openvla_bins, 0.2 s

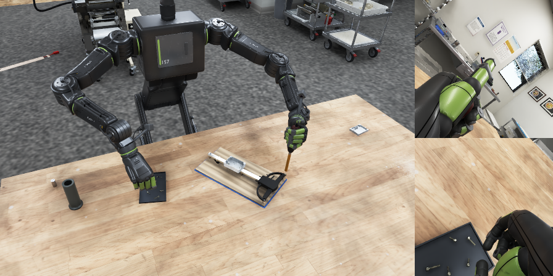R -214 167 1166, -1 70 71, 63 56 -54, 6, tips 17 32 106, 18 62 108, 7 44 74, -10 40 66, -21 39 59. L 246 -13 1093, -85 22 -49, -53 -40 75, 0, tips 68 -94 80, 22 -36 72, 5 -31 64, -11 -29 63, -29 -43 74. Base. Camera 907, 1 -79 -62

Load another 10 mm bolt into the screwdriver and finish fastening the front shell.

128 128 127 133 91 88 14 128 128 128 128 128 128 128 128 128 128 128 128 128 128 128 128 128 128 128 128 128 0 128 128 128 128 128 128 128 128 128 128 128 128 128 128 128 128 128 128
